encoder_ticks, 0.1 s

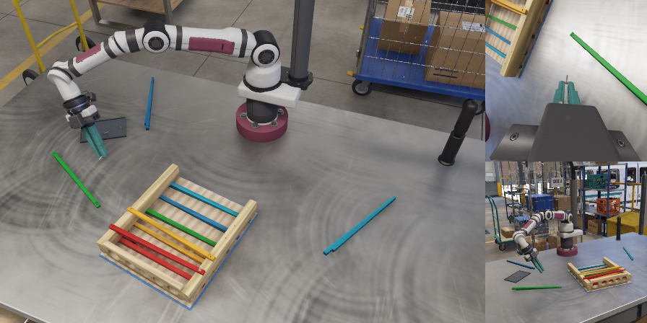R joints 59 70 44 -4 100 -107, 352 -373 833, 25 43 -87, 24 -89 -38, 6. Camera 1027 354 1741, -63 -26 -73, -36 93 -2
2717,2840,2545,2003,3183,827,6

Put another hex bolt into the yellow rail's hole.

2687,2864,2521,2066,3227,978,0
